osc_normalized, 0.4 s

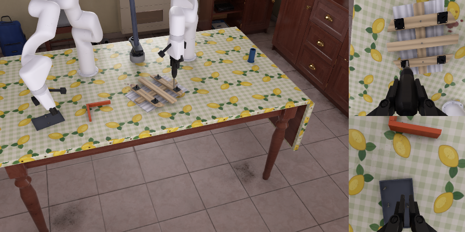R 491 -553 840, -8 23 -97, 98 19 -4, 8. L 429 115 967, 2 -4 -100, -95 -31 -1, 31. Camera 1942 -414 1961, -72 25 -65, 31 95 3

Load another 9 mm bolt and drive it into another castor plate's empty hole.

[0.006, -0.129, -0.166, -0.012, -0.060, 0.300, 0.80, 0.000, 0.000, 0.000, 0.000, 0.000, 0.000, 1.00]
